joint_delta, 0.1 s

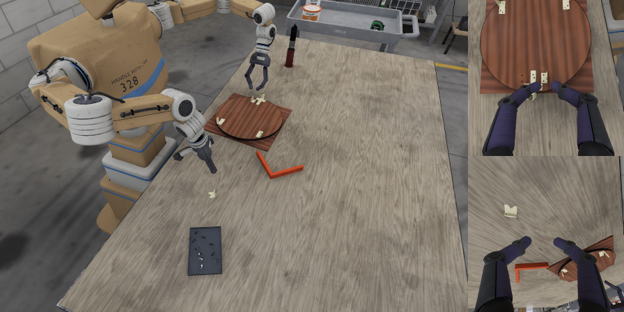R joints 109 30 -110 98 -58 16 24, 434 -149 91, 4 32 -95, -75 64 18, 37, tips 0 -33 147, 0 20 147. L joints 103 58 -107 78 -70 35 110, 424 362 80, 0 -50 -87, -100 7 -4, 15, tips 0 16 146, 0 -15 146. Torso joints 403. Base. Camera 758 -761 824, -25 65 -71, 93 37 1

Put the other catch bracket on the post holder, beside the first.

R502455501481430462702483t500513500i500494500 L501500500501499500500501t500500500i500500500
